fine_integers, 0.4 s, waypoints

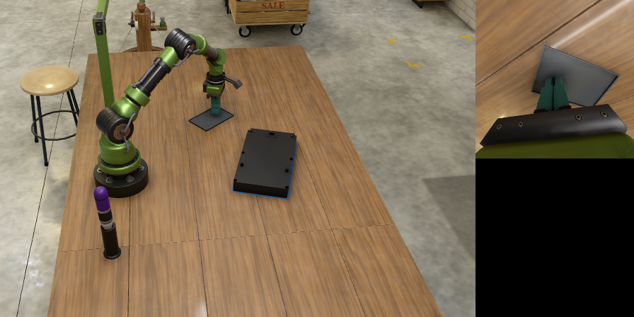R 342 360 780, 0 0 -100, -34 -94 0, 6. Camera 143 -1389 1902, 13 78 -61, 99 -14 3
34212,36020,78019,-30926,5423,-27,613

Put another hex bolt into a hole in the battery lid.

36616,30895,84413,-30558,5967,-4679,0
